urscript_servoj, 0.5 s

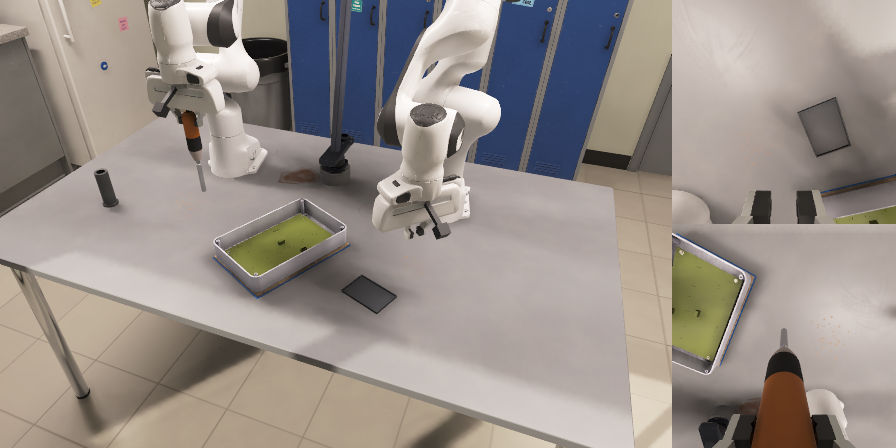R joints 11 -36 9 151 6 65 15, 390 -234 341, -1 1 -100, 0 -100 -1, 36. L joints 18 -15 -21 156 -8 38 50, 451 371 200, 0 0 -100, 71 -71 0, 17. Camera 1345 541 880, -75 -30 -59, -37 93 -1
servoj([0.1906, -0.6305, 0.1542, 2.6383, 0.1098, 1.1311, 0.2641]) # right
rq_move(139) # right
servoj([0.3154, -0.2603, -0.3657, 2.7283, -0.1465, 0.6624, 0.8642]) # left
rq_move(202) # left

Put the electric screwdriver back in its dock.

servoj([0.0583, -0.6388, -0.0409, 2.5902, -0.0255, 1.1927, 0.0351]) # right
rq_move(254) # right
